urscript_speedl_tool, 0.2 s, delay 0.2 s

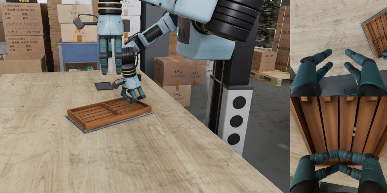R -43 376 1012, 14 98 11, -62 0 78, 0, tips 19 -4 108, 19 4 109, -19 6 109, -19 -5 110. L -87 135 637, 0 100 0, -10 0 99, 29, tips 19 22 130, 19 -23 131, -19 -23 131, -19 23 131. Base. Camera 411, 1 32 95, 100 -2 0

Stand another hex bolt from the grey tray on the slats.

speedl(in_tool([0.005, 0.000, 0.016, 0.00, 0.00, 0.00]), a=5) # right
rq_move(255) # right
set_thumb([0.000, 0.000, 0.000]) # right
set_index([0.000, -0.005, -0.005]) # right
set_middle([0.000, 0.000, 0.000]) # right
set_ring([0.000, 0.005, -0.003]) # right
speedl(in_tool([0.000, 0.000, 0.000, 0.00, 0.00, 0.00]), a=5) # left
rq_move(188) # left
set_thumb([0.000, 0.000, 0.000]) # left
set_index([0.000, 0.000, 0.000]) # left
set_middle([0.000, 0.000, 0.000]) # left
set_ring([0.000, 0.000, 0.000]) # left
set_base([0.000, 0.000, 0.00])
